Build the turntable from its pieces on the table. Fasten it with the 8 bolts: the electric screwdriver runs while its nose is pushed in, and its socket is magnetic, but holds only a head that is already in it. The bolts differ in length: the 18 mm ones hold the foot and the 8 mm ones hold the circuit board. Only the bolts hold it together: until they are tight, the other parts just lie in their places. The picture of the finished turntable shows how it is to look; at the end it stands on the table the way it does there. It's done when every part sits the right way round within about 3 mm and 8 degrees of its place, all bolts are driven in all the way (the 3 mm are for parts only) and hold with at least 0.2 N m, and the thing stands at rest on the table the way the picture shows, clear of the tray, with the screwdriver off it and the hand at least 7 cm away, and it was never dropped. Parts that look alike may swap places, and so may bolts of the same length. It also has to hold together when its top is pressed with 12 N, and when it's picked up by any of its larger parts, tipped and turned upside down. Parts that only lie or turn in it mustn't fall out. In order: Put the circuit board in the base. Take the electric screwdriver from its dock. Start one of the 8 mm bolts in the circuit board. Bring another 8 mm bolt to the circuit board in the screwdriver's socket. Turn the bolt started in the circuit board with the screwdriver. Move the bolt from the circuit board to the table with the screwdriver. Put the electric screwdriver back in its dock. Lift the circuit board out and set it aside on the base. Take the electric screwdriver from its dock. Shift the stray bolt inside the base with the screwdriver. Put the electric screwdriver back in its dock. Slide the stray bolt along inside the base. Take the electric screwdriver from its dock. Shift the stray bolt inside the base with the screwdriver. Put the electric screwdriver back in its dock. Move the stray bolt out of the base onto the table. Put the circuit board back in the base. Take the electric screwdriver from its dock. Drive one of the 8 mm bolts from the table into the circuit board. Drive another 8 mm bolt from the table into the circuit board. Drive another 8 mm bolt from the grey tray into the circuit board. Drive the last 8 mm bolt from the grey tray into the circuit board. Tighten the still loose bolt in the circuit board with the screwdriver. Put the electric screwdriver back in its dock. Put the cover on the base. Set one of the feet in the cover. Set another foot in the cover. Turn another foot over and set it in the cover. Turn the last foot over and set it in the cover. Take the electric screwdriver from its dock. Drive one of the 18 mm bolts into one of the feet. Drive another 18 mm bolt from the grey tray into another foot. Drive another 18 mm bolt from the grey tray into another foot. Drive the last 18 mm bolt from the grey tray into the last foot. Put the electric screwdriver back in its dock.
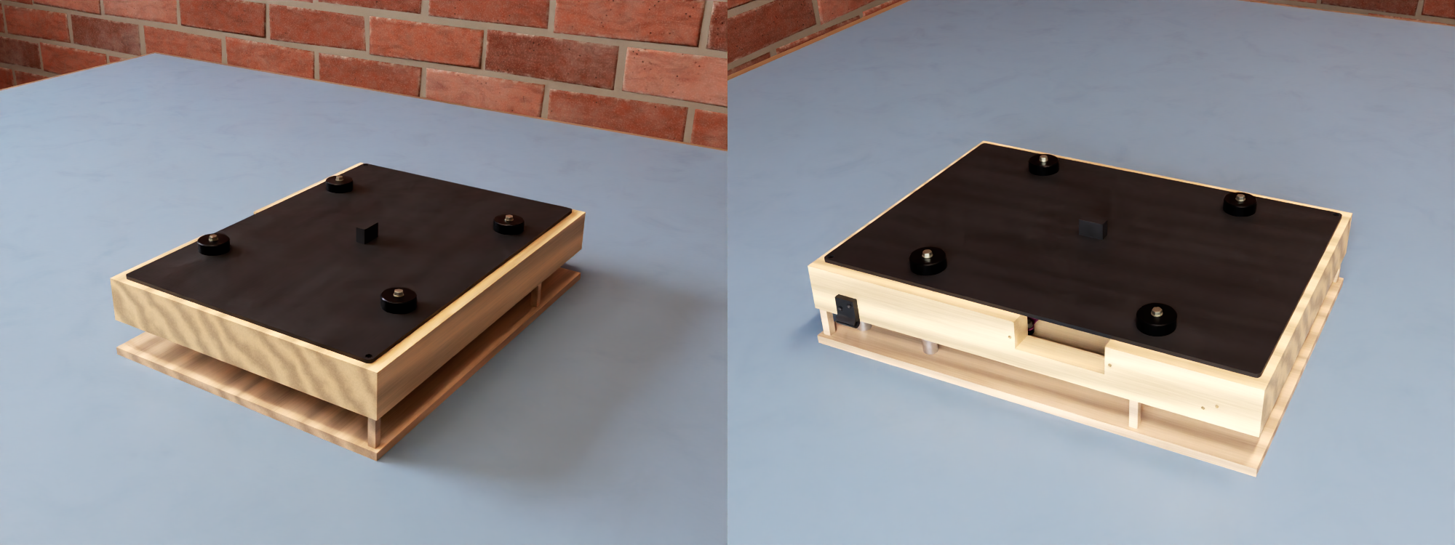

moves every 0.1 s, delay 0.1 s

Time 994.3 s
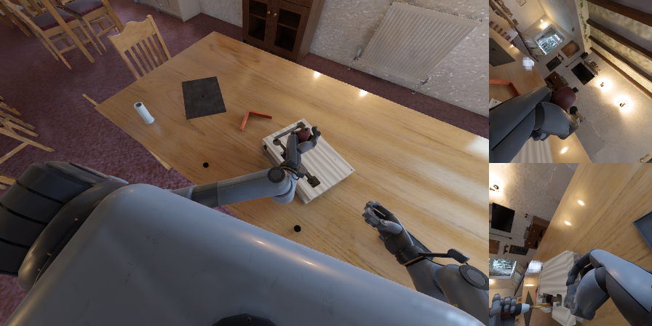C562 R594631281426498567554557562000t518539607i524550609m506543572r487541564e588575159 L557606332590496544544505410000t538441605i524463570m506464569r488467563e439617276 E521562

L500492498500504500500i498493487m503488491r502489489
L500493497500508500500i498493487m503489491r502489489
L500496495499513501500i498493487m503489491r502489489
L500497494500517501500i498493487m503489491r502489489
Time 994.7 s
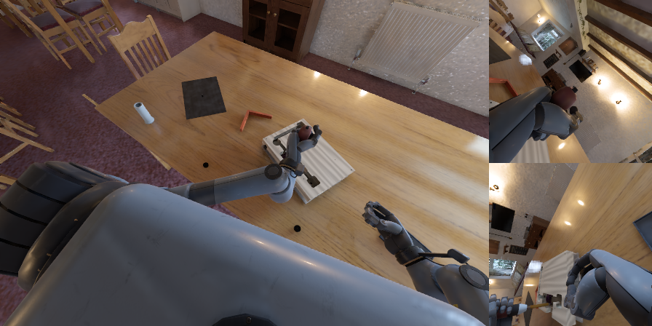C562 R594631281426498567554557562000t518539607i524550609m506543572r487541564e588575159 L558603331593496536536504407000t538441605i524463570m506464569r488467563e434615280 E521562

L500498494500518500500i498493487m503488492r502489489
L501499493500519500500i498493487m503488492r502489489
L500500492500519501500i498493487m503488492r502489490
L498499493500518501500i498493487m503489491r502489490
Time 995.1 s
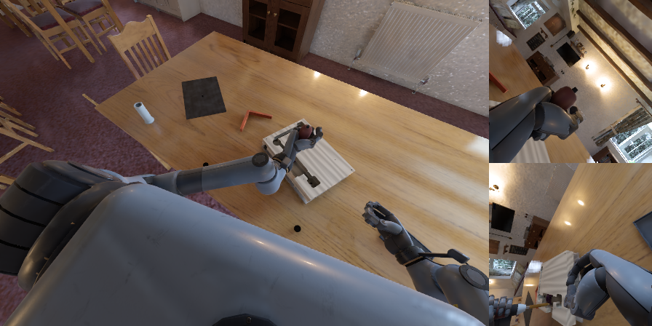C562 R594631281426498567554557562000t518539607i524550609m506543572r487541564e588575159 L559603327599495509509504401000t538441605i524463570m506464569r488467563e425609289 E521562

L498498494500519501500i498493487m503489491r502489489
L498499494501519501500i498493487m503489491r502489489
L497500494501519501500i498493487m503489491r502489489
L496500495500519501500i498493487m503489491r502489489
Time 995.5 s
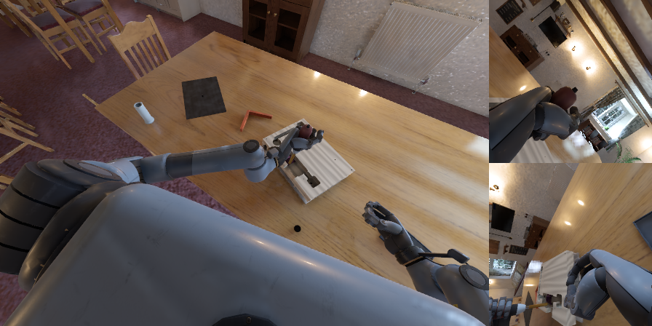C562 R594631281426498567554557562000t518539607i524550609m506543572r487541564e588575159 L558603323598495481481504402000t538441605i524463570m506464569r488467563e419600298 E521562

L495500495500518501500i498493487m503489491r502489489
L495500495500518501500i498493487m503488491r502489489
L495499495501518501500i498493487m503488492r502489489
L496498495501519501500i498493487m503488492r502489489
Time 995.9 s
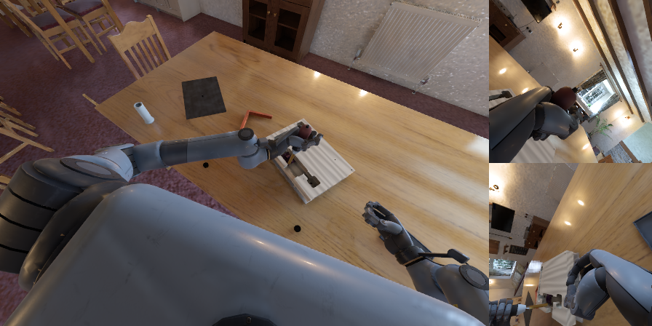C562 R594631281426498567554557562000t518539607i524550609m506543572r487541564e588575159 L556603320589496455455504411000t538441605i524463570m506464569r488467563e417596302 E521562

L496499496500519501500i498493487m503489491r502489489
L495499497500518500500i498493487m503489491r502489489
L494499496501518500500i498493487m503489491r502489489
L494499496501519501500i498493487m503488491r502489489e510495511
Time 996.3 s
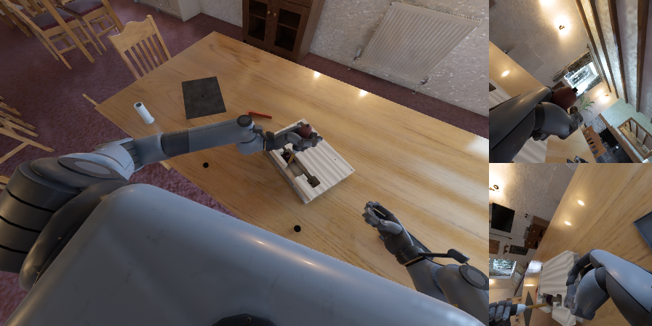C562 R594631281426498567554557562000t518539607i524550609m506543572r487541564e588575159 L553603317573495432432504427000t538441605i524463570m506464569r488467563e419595305 E521562

L494499496501519501500i498493487m503488491r502489489
L494500497501518500500i498493487m503488492r502489489e515503506
L494500497501518500500i498493487m503488492r502489489
L494500497501519501500i498493487m503489491r502489489
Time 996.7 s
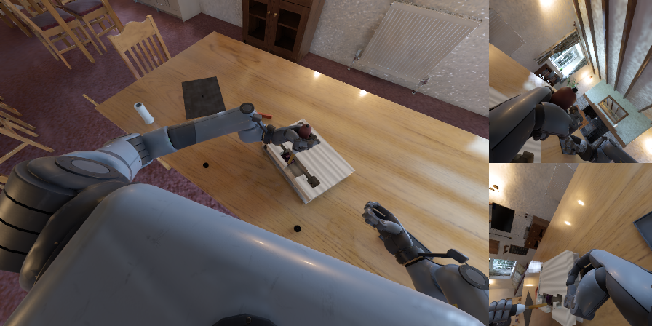C562 R594631281426498567554557562000t518539607i524550609m506543572r487541564e588575159 L551603315554496416416504446000t538441605i524463570m506464569r488467563e424595307 E521562

L495499498501518501500i498493487m503489491r502489489
L497500498501518502500i498493487m503489491r502489489
L499501496501518504500i498493487m503488491r502489489
L503501495502516506500i498493487m503488491r502489489
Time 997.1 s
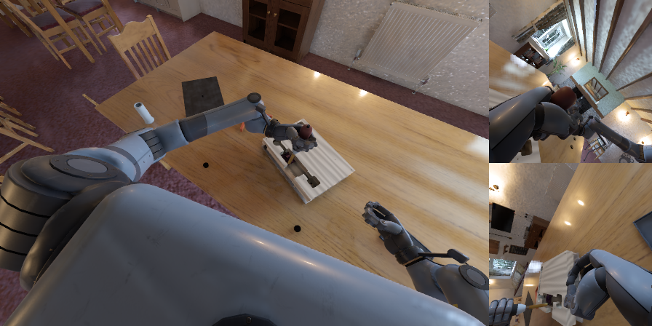C562 R594631281426498567554557562000t518539607i524550609m506543572r487541564e588575159 L548603314529496404404503471000t538441605i524463570m506464569r488467563e433594312 E521562

L506501493504516508500i498493487m503488492r502489489
L508501492504516510500i498493487m503488492r502489489
L508501492505515510500i498493487m503489491r502489489
L507500493505513508500i498493487m503489491r502489489
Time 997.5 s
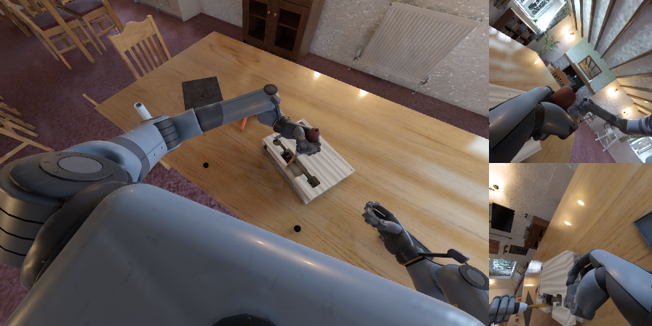C562 R594631281426498567554557562000t518539607i524550609m506543572r487541564e588575159 L550604310501501400401489499000t538441605i524463570m506464569r488467563e447588320 E521562

L505500495504509506500i498493487m503489491r502489489
L503499497503505503500i498493487m503488491r502489489
L501499499502503501500i498493487m503488491r502489489
Li498493487m503488491r502489489
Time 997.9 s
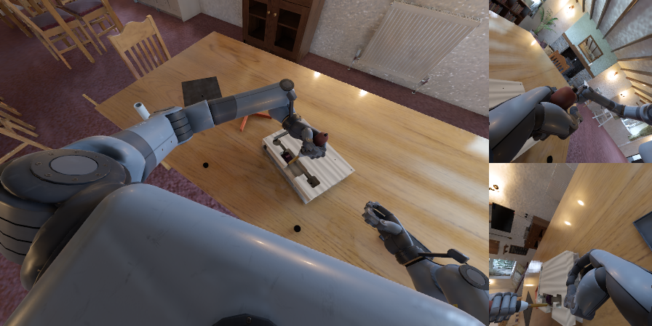C562 R594631281426498567554557562000t518539607i524550609m506543572r487541564e588575159 L551604308489505401402482510000t538441605i524463570m506464569r488467563e452585322 E521562

Li498493487m503488492r502489489
Li498493487m503488492r502489489
Li498493487m503489491r502489489
Li498493487m503489491r502489489
Li498493487m503489491r502489489
Li498493487m503488491r502489489
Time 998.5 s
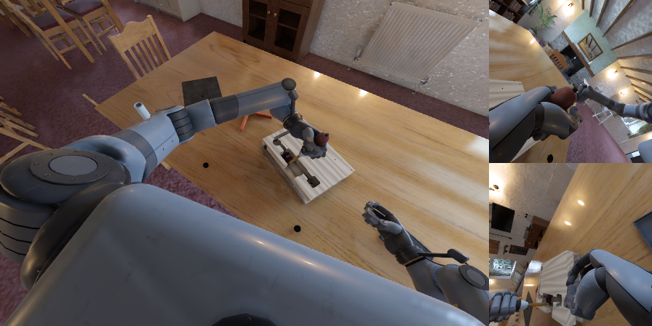C562 R594631281426498567554557562000t518539607i524550609m506543572r487541564e588575159 L551604308488505401402481511000t538441605i524463570m506464569r488467563e453585322 E521562

Li498493487m503488491r502489489
Li498493487m503488491r502489489
Li498493487m503489491r502489489
Li498493487m503488492r502489489
Li498493487m503488492r502489489
Li498493487m503488491r502489489
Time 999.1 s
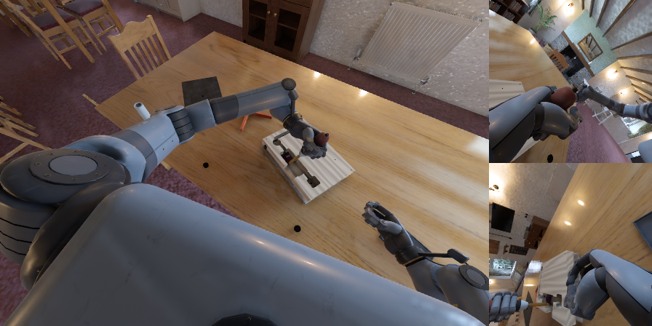C562 R594631281426498567554557562000t518539607i524550609m506543572r487541564e588575159 L551605308488505401402481511000t538441605i524463570m506464569r488467563e453585322 E521562

Li498493487m503489491r502489489
Li498493487m503489491r502489489
Li498493487m503489491r502489489
Li498493487m503488491r502489489
Li498493487m503488491r502489489
Li498493487m503488492r502489489
Li498493487m503488492r502489489
Li498493487m503489491r502489489
Li498493487m503489491r502489489
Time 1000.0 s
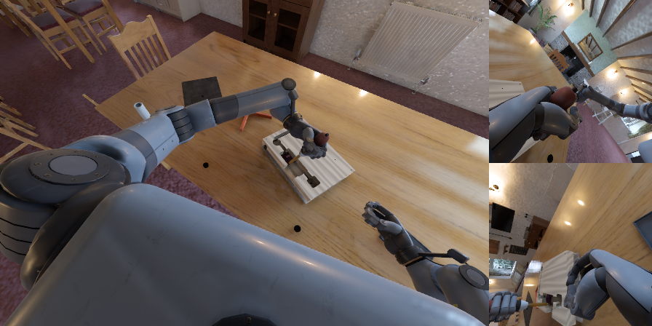C562 R594631281426498567554557562000t518539607i524550609m506543572r487541564e588575159 L551605308488505401402481511000t538441605i524463570m506464569r488467563e453585322 E521562

Li498493487m503489491r502489489
Li498493487m503489491r502489489
Li498493487m503488491r502489489
Li498493487m503488491r502489489
Li498493487m503488492r502489489
Li498493487m503488492r502489489
Li498493487m503489491r502489489
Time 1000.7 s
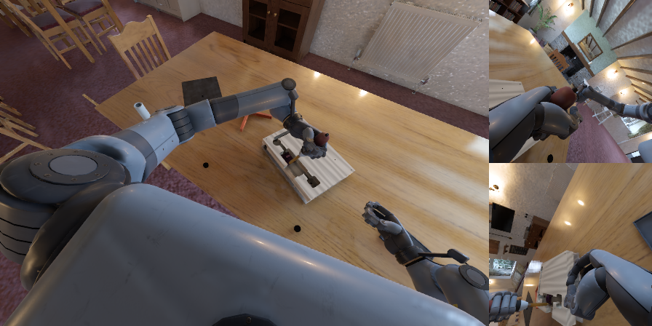C562 R594631281426498567554557562000t518539607i524550609m506543572r487541564e588575159 L551605308488505401402481511000t538441605i524463570m506464569r488467563e453585322 E521562

Li498493487m503489491r502489489
Li498493487m503489491r502489489
Li498493487m503489491r502489489
Li498493487m503488491r502489489
Li498493487m503488491r502489489
Li498493487m503488492r502489489
Li498493487m503488492r502489489
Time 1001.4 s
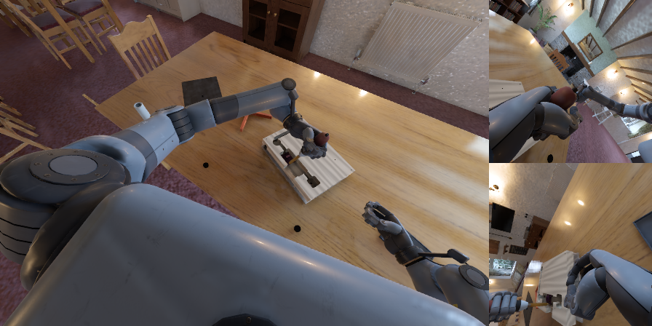C562 R594631281426498567554557562000t518539607i524550609m506543572r487541564e588575159 L551605308488505401402481511000t538441605i524463570m506464569r488467563e453585322 E521562

Li498493487m503489491r502489489
Li498493487m503489491r502489489
Li498493487m503489491r502489489
Li498493487m503489491r502489489
Li498493487m503488491r502489489
Li498493487m503488491r502489489
Li498493487m503488492r502489489
Li498493487m503488492r502489489
Li498493487m503489491r502489489
Li498493487m503489491r502489489
Li498493487m503489491r502489489
Li498493487m503489491r502489489
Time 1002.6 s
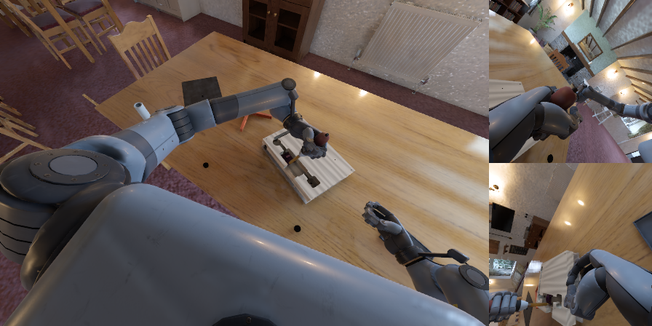C562 R594631281426498567554557562000t518539607i524550609m506543572r487541564e588575159 L551605308488505401402481511000t538441605i524463570m506464569r488467563e453585322 E521562

Li498493487m503488491r502489489
Li498493487m503488491r502489489
Li498493487m503488492r502489489
Li498493487m503488492r502489489
Li498493487m503489491r502489489
Li498493487m503489491r502489489
Li498493487m503489491r502489489
Li498493487m503489491r502489489
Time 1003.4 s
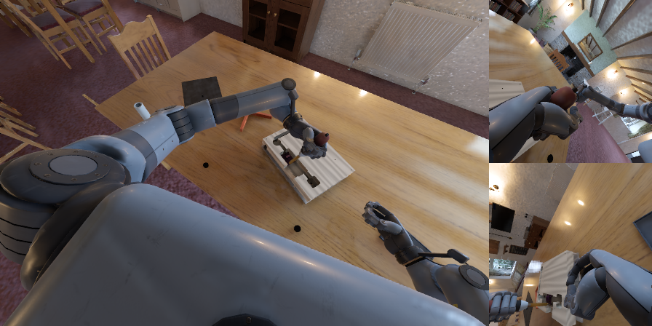C562 R594631281426498567554557562000t518539607i524550609m506543572r487541564e588575159 L551605308488505401402481511000t538441605i524463570m506464569r488467563e453585322 E521562

Li498493487m503488491r502489489
Li498493487m503488491r502489489
Li498493487m503488492r502489489
Li498493487m503488491r502489489
Li498493487m503489491r502489489
Li498493487m503489491r502489489
Li498493487m503489491r502489489
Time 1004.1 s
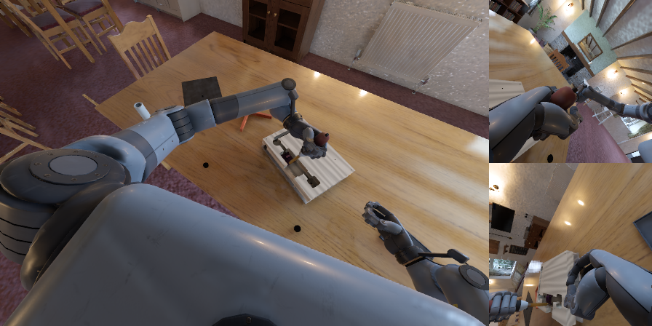C562 R594631281426498567554557562000t518539607i524550609m506543572r487541564e588575159 L551605308488505401402481511000t538441605i524463570m506464569r488467563e453585322 E521562

Li498493487m503488491r502489489
Li498493487m503488492r502489489
Li498493487m503488492r502489489
Li498493487m503489491r502489489
Li498493487m503489491r502489489
Li498493487m503489491r502489489
Li498493487m503489491r502489489
Li498493487m503488491r502489489
Li498493487m503488491r502489489
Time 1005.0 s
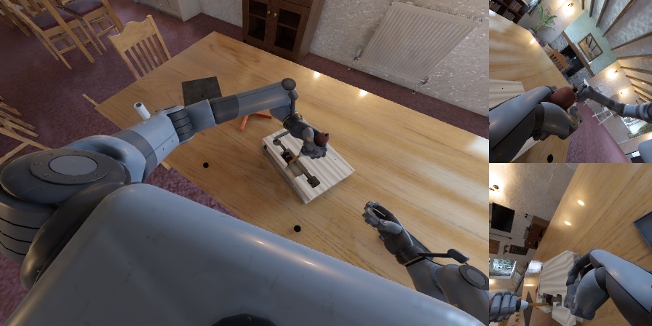C562 R594631281426498567554557562000t518539607i524550609m506543572r487541564e588575159 L551605308488505401402481511000t538441605i524463570m506464569r488467563e453585322 E521562

Li498493487m503488492r502489489
Li498493487m503488491r502489489
Li498493487m503489491r502489489
Li498493487m503489491r502489489
Li498493487m503489491r502489489
Li498493487m503488491r502489489
Li498493487m503488491r502489489
Li498493487m503488492r502489489
Li498493487m503488492r502489489
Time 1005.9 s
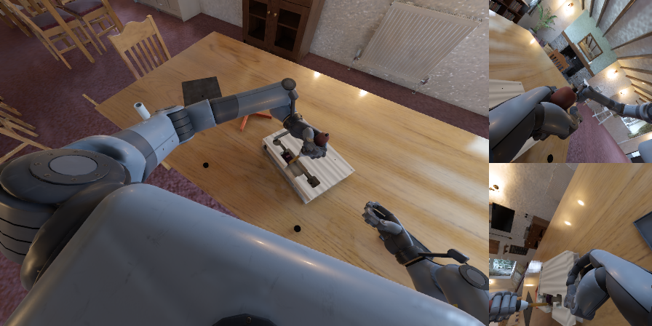C562 R594631281426498567554557562000t518539607i524550609m506543572r487541564e588575159 L551605308488505401402481511000t538441605i524463570m506464569r488467563e453585322 E521562

Li498493487m503489491r502489489
Li498493487m503489491r502489489
Li498493487m503489491r502489489
Li498493487m503489491r502489489
Li498493487m503488491r502489489
Li498493487m503488491r502489489
Li498493487m503488492r502489489
Li498493487m503488491r502489489
Li498493487m503489491r502489489
Li498493487m503489491r502489489
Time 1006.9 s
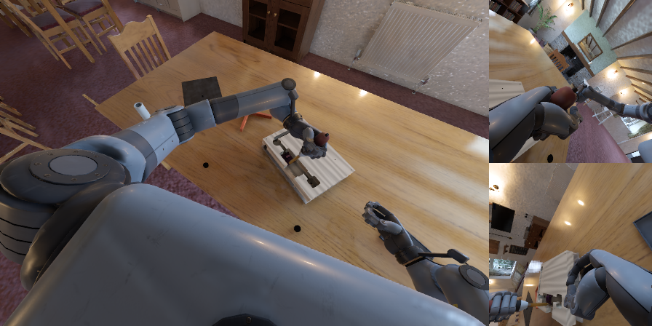C562 R594631281426498567554557562000t518539607i524550609m506543572r487541564e588575159 L551605308488505401402481511000t538441605i524463570m506464569r488467563e453585322 E521562

Li498493487m503489491r502489489
Li498492487m503488491r502489489
Li498492487m503488491r502489489
Li498493487m503488492r502489489
Li498493487m503488491r502489489
Li498493487m503489491r502489489
Li498493487m503489491r502489489
Li498493487m503489491r502489489
Li498493487m503488491r502489489
Li498493487m503488491r502489489
Li498493487m503488492r502489489
Li498493487m503488492r502489489
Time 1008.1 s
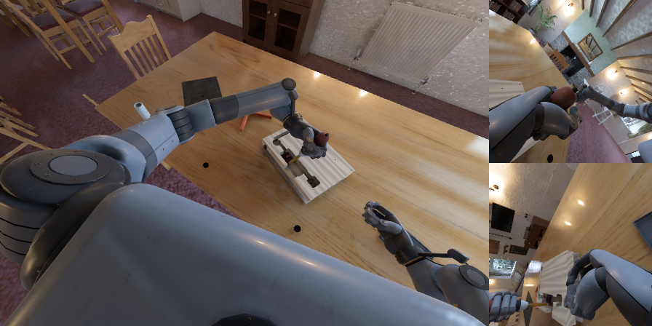C562 R594631281426498567554557562000t518539607i524550609m506543572r487541564e588575159 L551605308488505401402481511000t538441605i524463570m506464569r488467563e453585322 E521562

Li498493487m503489491r502489489
Li498493487m503489491r502489489
Li498493487m503489491r502489489
Li498493487m503489491r502489489
Li498493487m503489491r502489489
Li498493487m503488491r502489489
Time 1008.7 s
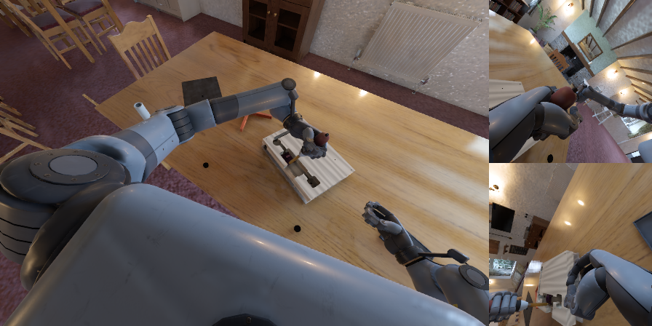C562 R594631281426498567554557562000t518539607i524550609m506543572r487541564e588575159 L551605308488505401402481511000t538441605i524463570m506464569r488467563e453585322 E521562

Li498492487m503488491r502489489
Li498492487m503488492r502489489
Li498493487m503488491r502489489
Li498493487m503489491r502489489
Li498493487m503489491r502489489
Li498493487m503489491r502489489
Li498493487m503488491r502489489
Li498493487m503488491r502489489
Li498493487m503488491r502489489
Li498493487m503489491r502489489
Li498493487m503489491r502489489
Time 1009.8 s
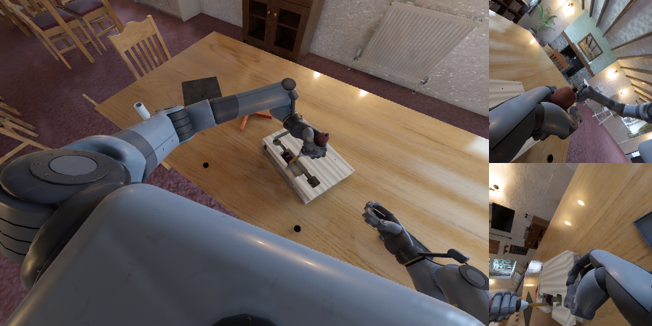C562 R594631281426498567554557562000t518539607i524550609m506543572r487541564e588575159 L551605308488505401402481511000t538441605i524463570m506464569r488467563e453585322 E521562

Li498493487m503488491r502489489
Li498493487m503488492r502489489
Li498493487m503488492r502489489
Li498493487m503489491r502489489
Li498493486m503489491r502489489
Li498493486m503489491r502489489
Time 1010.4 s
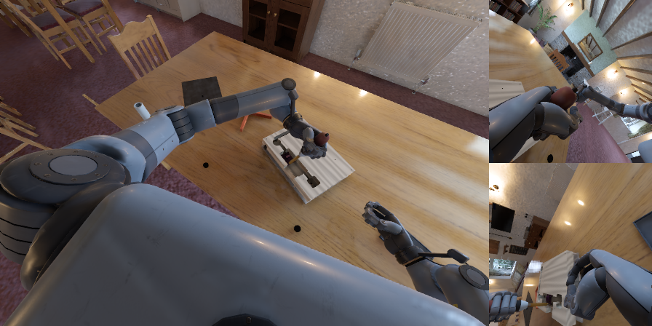C562 R594631281426498567554557562000t518539607i524550609m506543572r487541564e588575159 L551605308488505401402481511000t538441605i524463570m506464569r488467563e453585322 E521562

Li498492487m503488491r502489489
Li498492487m503488491r502489489
Li498493487m503488491r502489489
Li498493487m503489491r502489489
Li498493487m503489491r502489489
Li498493487m503488491r502489489
Li498493487m503488492r502489489
Li498493487m503488492r502489489
Li498493487m503489491r502489489
Li498493486m503489491r502489489
Li498493486m503489491r502489489
Li498492487m503489491r502489489
Li498492487m503488491r502489489
Li498493487m503488491r502489489
Li498493487m503488491r502489489
Li498493487m503489491r502489489
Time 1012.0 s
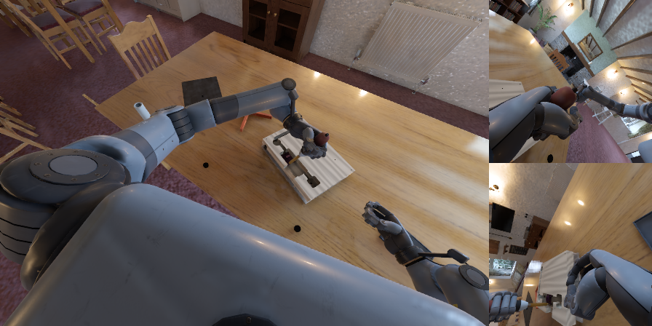C562 R594631281426498567554557562000t518539607i524550609m506543572r487541564e588575159 L551605308488505401402481511000t538441605i524463570m506464569r488467563e453585322 E521562

Li498493487m503489491r502489489
Li498493487m503488491r502489489
Li498493487m503488492r502489489
Li498493487m503488492r502489489
Li498493487m503489491r502489489
Li498493486m503489491r502489489
Li498493486m503489491r502489489
Li498492487m503489491r502489489
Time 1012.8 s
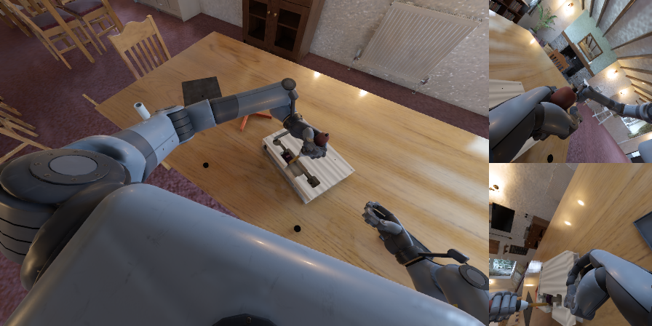C562 R594631281426498567554557562000t518539607i524550609m506543572r487541564e588575159 L551605308488505401402481511000t538441605i524463570m506464569r488467563e453585322 E521562

Li498492487m503489491r502489489
Li498493487m503488491r502489489
Li498493487m503488491r502489489
Li498493487m503488491r502489489
Li498493487m503488491r502489489
Li498493487m503488491r502489489
Li498493487m503489491r502489489
Li498493487m503489491r502489489
Li498493487m503488491r502489489
Li498493487m503488492r502489489
Li498493487m503488492r502489489
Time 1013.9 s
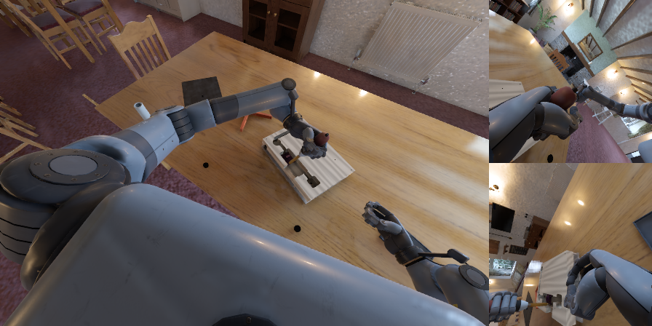C562 R594631281426498567554557562000t518539607i524550609m506543572r487541564e588575159 L551605308488505401402481511000t538441605i524463570m506464569r488467563e453585322 E521562

Li498493487m503489491r502489489
Li498493486m503489491r502489489
Li498493486m503489491r502489489
Li498492487m503489491r502489489
Li498492487m503488491r502489489
Li498493487m503488491r502489489
Li498493487m503488491r502489489
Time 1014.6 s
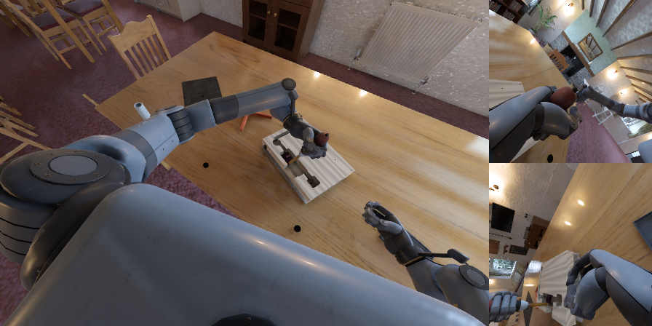C562 R594631281426498567554557562000t518539607i524550609m506543572r487541564e588575159 L551605308488505401402481511000t538441605i524463570m506464569r488467563e453585322 E521562

Li498493487m503489491r502489489
Li498493487m503489491r502489489
Li498493487m503488491r502489489
Li498492487m503488492r502489489
Li498493487m503488492r502489489
Li498493487m503489491r502489489
Li498493486m503489491r502489489
Li498493486m503489491r502489489
Li498492487m503489491r502489489
Li498492487m503489491r502489489
Li498493487m503488491r502489489
Li498493487m503488491r502489489
Li498493487m503488491r502489489
Li498493487m503489491r502489489
Li498493487m503489491r502489489
Li498493487m503488491r502489489
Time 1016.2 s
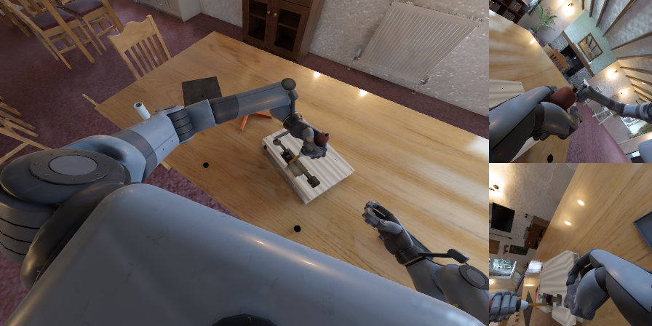C562 R594631281426498567554557562000t518539607i524550609m506543572r487541564e588575159 L551605308488505401402481511000t538441605i524463570m506464569r488467563e453585322 E521562

Li498492487m503488492r502489489
Li498493487m503488492r502489489
Li498493487m503489491r502489489
Li498493486m503489491r502489489
Li498493486m503489491r502489489
Li498492487m503489491r502489489
Li498492487m503489491r502489489
Li498493487m503488491r502489489
Li498493487m503488491r502489489
Li498493487m503488491r502489489
Li498493487m503489491r502489489
Li498493487m503489491r502489489
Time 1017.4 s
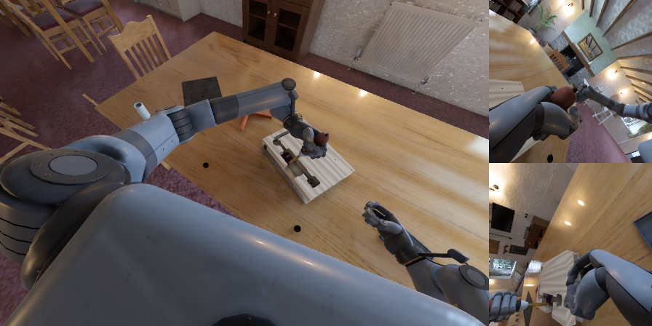C562 R594631281426498567554557562000t518539607i524550609m506543572r487541564e588575159 L551605308488505401402481511000t538441605i524463570m506464569r488467563e453585322 E521562

Li498493487m503488491r502489489
Li498492487m503488491r502489489
Li498493487m503488492r502489489
Li498493487m503488491r502489489
Li498493487m503489491r502489489
Li498493486m503489491r502489489
Li498493487m503489491r502489489
Li498492487m503488491r502489489
Li498492487m503488491r502489489
Li498493487m503488491r502489489
Li498493487m503489491r502489489
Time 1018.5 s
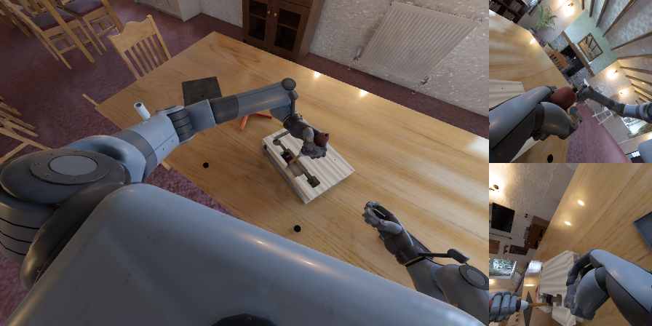C562 R594631281426498567554557562000t518539607i524550609m506543572r487541564e588575159 L551605308488505401402481511000t538441605i524463570m506464569r488467563e453585322 E521562

Li498493487m503489491r502489489
Li498493487m503489491r502489489
Li498493487m503488491r502489489
Li498493487m503488492r502489489
Li498493487m503488492r502489489
Li498493486m503489491r502489489
Li498493486m503489491r502489489
Li498493487m503489491r502489489
Li498492487m503489491r502489489
Li498492487m503489491r502489489
Li498493487m503489491r502489489
Li498493487m503488491r502489489
Li498493487m503488491r502489489
Li498493487m503488491r502489489
Li498493487m503489491r502489489
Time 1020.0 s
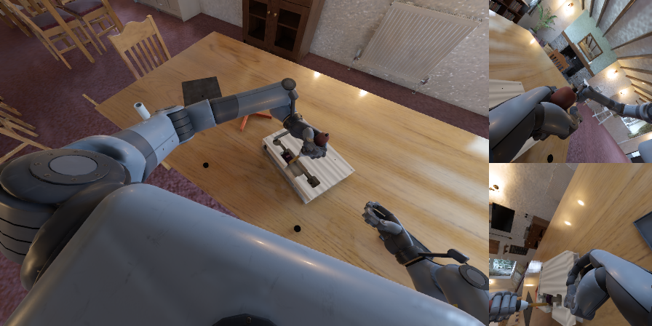C562 R594631281426498567554557562000t518539607i524550609m506543572r487541564e588575159 L551605308488505401402481511000t538441605i524463570m506464569r488467563e453585322 E521562

L500500501502500501500i498493487m503489491r502489489
L500501502503500502500i498493487m503488491r502489489
L499503505504500504500i498492487m503488491r502489489
L498505508505500506500i498493487m503488492r502489489e501489507
L499506510506500507500i498493487m503489491r502489489
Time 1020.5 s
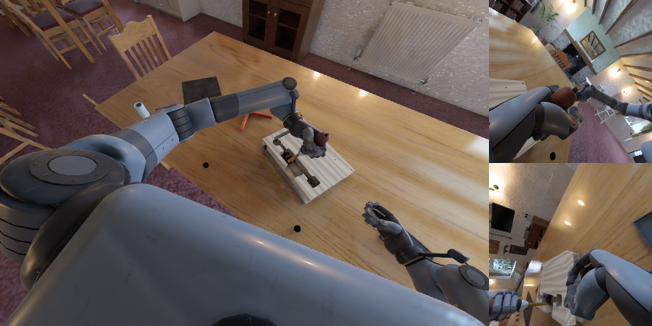C562 R594631281426498567554557562000t518539607i524550609m506543572r487541564e588575159 L551606310488509401403476510000t538441605i524463570m506464569r488467563e453582324 E521562

L500505510506500507500i498493487m503489491r502489489
L500504508505500506500i498493486m503489491r502489489
L500502504504500504500i498493487m503488491r502489489
Li498492487m503488491r502489489
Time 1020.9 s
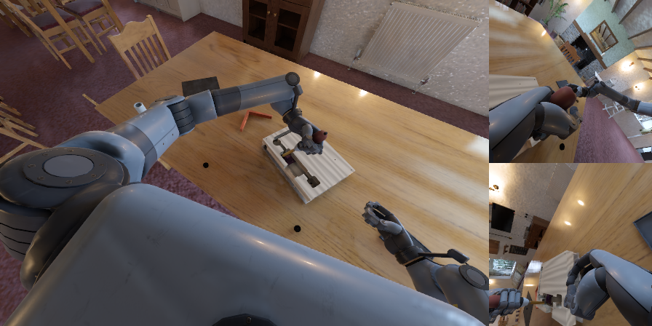C562 R594631281426498567554557562000t518539607i524550609m506543572r487541564e588575159 L551608314487514402406466508000t538441605i524463570m506464569r488467563e454579326 E521562

L500499500i498492487m503488491r502489489
Li498493487m503489491r502489489
Li498493487m503489491r502489489
Li498493487m503489491r502489489
